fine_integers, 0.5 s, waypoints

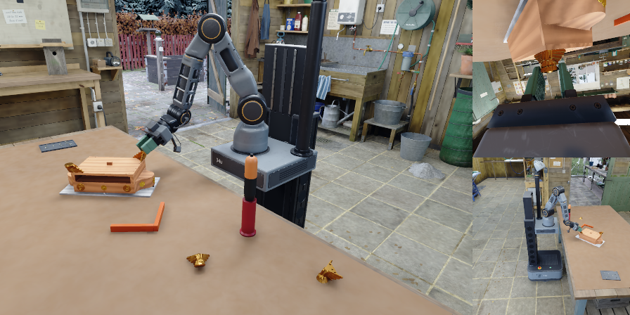R 420 -197 127, 85 1 -53, 0 100 2, 27. Base. Camera 922 815 549, -64 -66 -39, -73 69 3
41957,-19714,12724,135,21244,157,2689,0,0,0

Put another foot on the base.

41971,-19619,12526,139,21307,177,4189,-1,0,0
